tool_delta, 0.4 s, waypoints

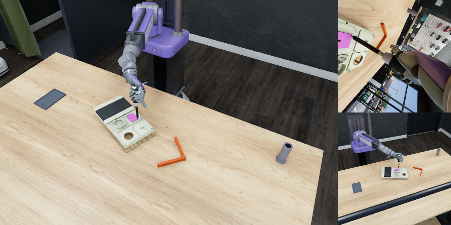R -163 828 875, -37 31 -88, 93 11 -35, 0, tips 65 96 79, 21 43 87, 5 36 82, -11 33 77, -28 41 73. Base. Camera 1021, 1 71 71, 100 -1 0

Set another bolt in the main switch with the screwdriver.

R502500501500500500500t500500501i500499497m500499494r500499495l500500499
